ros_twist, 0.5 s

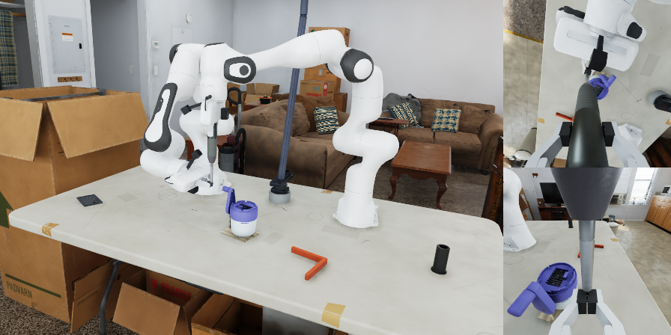R 483 -96 205, 0 98 -18, 100 0 0, 1. L 482 -83 397, 0 -1 -100, -96 -29 0, 33. Camera 1617 576 662, -87 -39 -28, -42 91 4

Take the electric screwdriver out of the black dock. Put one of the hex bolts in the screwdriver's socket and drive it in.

right_twist: {linear: {x: 0.000, y: 0.000, z: -0.001}, angular: {x: 0.00, y: 0.00, z: 0.00}}
right_gripper: {position: 0.016}
left_twist: {linear: {x: 0.000, y: 0.000, z: 0.000}, angular: {x: 0.00, y: 0.00, z: 0.00}}
left_gripper: {position: 0.020}
